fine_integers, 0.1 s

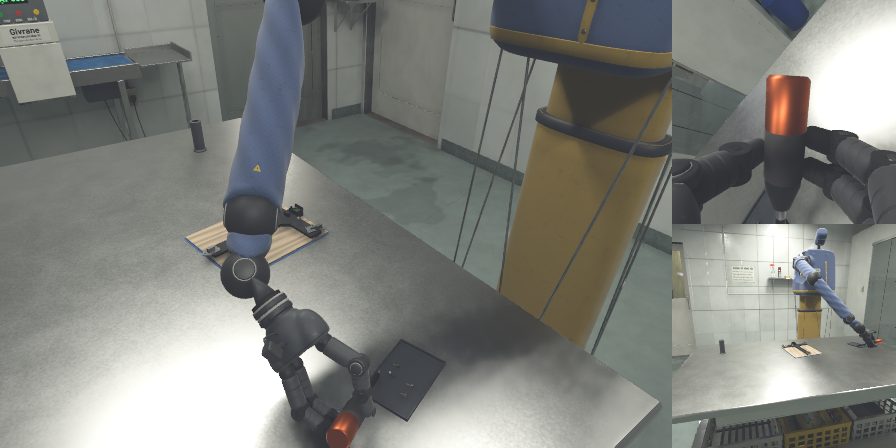R 812 199 73, -21 80 -57, 61 -34 -71, 28, tips 0 -26 176, 15 25 178, -15 25 178. Base. Camera 1064 524 669, -48 -69 -54, -82 57 0
81182,19908,7264,-20110,-8345,-1604,2829,0,-2577,17630,1517,2492,17770,-1517,2513,17769,0,0,0

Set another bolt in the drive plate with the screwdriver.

79982,19473,7359,-20107,-8328,-1592,1368,0,-570,16917,1517,893,17244,-1517,910,17259,1,2,0
